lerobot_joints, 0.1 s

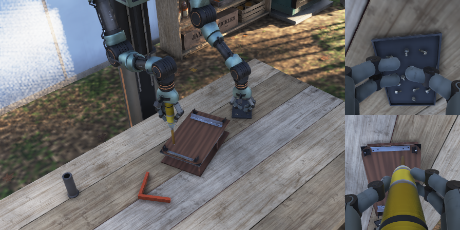R joints 15 2 93 3 -107 159, 492 -243 1019, -1 2 -100, -93 -37 0, 24, tips 0 -22 145, 12 18 146, -12 19 146. L joints 18 -5 44 -12 -62 40, 463 213 788, 1 11 -99, -84 -53 -6, 6, tips 0 12 130, 12 -11 131, -12 -11 131. Torso joints 943. Base. Camera 1488 -938 2012, -63 45 -63, 63 77 -8
{"right_j1.pos": 14.7, "right_j2.pos": 1.7, "right_j3.pos": 92.6, "right_j4.pos": 2.8, "right_j5.pos": -107.4, "right_j6.pos": 159.0, "right_grip.pos": 19, "right_thumb_x.pos": 0.0, "right_thumb_y.pos": -21.7, "right_thumb_z.pos": 144.9, "right_index_x.pos": 11.5, "right_index_y.pos": 18.5, "right_index_z.pos": 145.8, "right_middle_x.pos": -11.5, "right_middle_y.pos": 19.3, "right_middle_z.pos": 146.4, "left_j1.pos": 17.7, "left_j2.pos": -5.0, "left_j3.pos": 44.2, "left_j4.pos": -12.3, "left_j5.pos": -62.3, "left_j6.pos": 39.9, "left_grip.pos": 5, "left_thumb_x.pos": 0.0, "left_thumb_y.pos": 12.2, "left_thumb_z.pos": 129.6, "left_index_x.pos": 11.5, "left_index_y.pos": -11.2, "left_index_z.pos": 130.7, "left_middle_x.pos": -11.5, "left_middle_y.pos": -10.6, "left_middle_z.pos": 130.8, "t1.pos": 942.6, "forward.pos": 0.0, "left.pos": 0.0, "turn_left.pos": 0.0}

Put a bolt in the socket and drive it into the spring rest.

{"right_j1.pos": 14.6, "right_j2.pos": 1.3, "right_j3.pos": 92.1, "right_j4.pos": 1.6, "right_j5.pos": -106.8, "right_j6.pos": 158.7, "right_grip.pos": 7, "right_thumb_x.pos": 0.0, "right_thumb_y.pos": 4.3, "right_thumb_z.pos": 133.0, "right_index_x.pos": 11.5, "right_index_y.pos": -0.9, "right_index_z.pos": 138.0, "right_middle_x.pos": -11.5, "right_middle_y.pos": -1.8, "right_middle_z.pos": 138.3, "left_j1.pos": 17.6, "left_j2.pos": -5.0, "left_j3.pos": 44.3, "left_j4.pos": -12.3, "left_j5.pos": -62.3, "left_j6.pos": 39.9, "left_grip.pos": 5, "left_thumb_x.pos": 0.0, "left_thumb_y.pos": 11.5, "left_thumb_z.pos": 129.5, "left_index_x.pos": 11.5, "left_index_y.pos": -10.5, "left_index_z.pos": 130.6, "left_middle_x.pos": -11.5, "left_middle_y.pos": -10.4, "left_middle_z.pos": 130.7, "t1.pos": 942.7, "forward.pos": 0.0, "left.pos": 0.0, "turn_left.pos": 0.0}
